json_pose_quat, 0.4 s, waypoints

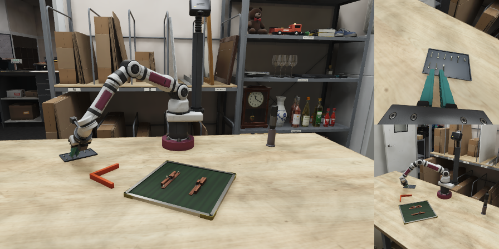R 159 -478 795, -56 -42 -71, -60 80 0, 11. Camera 1264 -126 1212, -96 13 -25, 13 99 2
{"arm": {"position": [0.159, -0.478, 0.795], "rotation": [0.361, 0.293, -0.877, 0.121], "gripper": 0.011}}

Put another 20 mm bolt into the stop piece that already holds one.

{"arm": {"position": [0.144, -0.490, 0.787], "rotation": [0.363, 0.300, -0.874, 0.120]}}
